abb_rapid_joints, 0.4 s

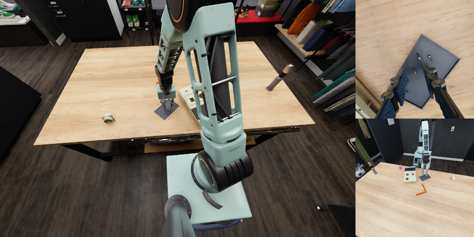R joints -18 33 3 117 -3 30 21, 435 148 800, 0 0 -100, -2 100 0, 32. Torso joints 309. Base. Camera -14 129 1429, 50 -5 -87, -9 -100 0
MoveAbsJ [-17.6,33.4,2.9,116.6,-3.0,29.8,21.4], vmax, fine, tool0;
g_MoveTo 32.4;
Set_torso [309.4];
Set_base [0.0,0.0,0.0];

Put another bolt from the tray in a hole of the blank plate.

MoveAbsJ [-18.0,33.7,2.4,116.6,-2.5,29.5,22.7], vmax, fine, tool0;
g_MoveTo 25.4;
Set_base [0.0,0.2,0.0];
